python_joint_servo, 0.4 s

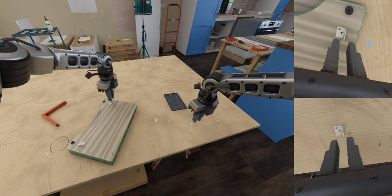R joints 93 39 -115 90 -87 67 26, 480 -211 55, 0 0 -100, 40 -92 0, 15. L joints 97 24 -124 56 -67 71 106, 572 234 83, -3 3 -100, 98 -18 -4, 14. Torso joints 376. Base. Head 4 42. Camera 123 6 496, 74 5 -67, 7 -100 0
right.servo_j([1.631, 0.688, -2.011, 1.564, -1.516, 1.171, 0.447])
right.gripper.move(0.015)
left.servo_j([1.690, 0.419, -2.170, 0.986, -1.166, 1.233, 1.848])
left.gripper.move(0.014)
torso.move(0.376)
base.move(0.000, 0.000, 0.000)
head.move(0.069, 0.732)

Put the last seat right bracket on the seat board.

right.servo_j([1.597, 0.690, -2.022, 1.560, -1.541, 1.137, 0.497])
head.move(0.067, 0.733)
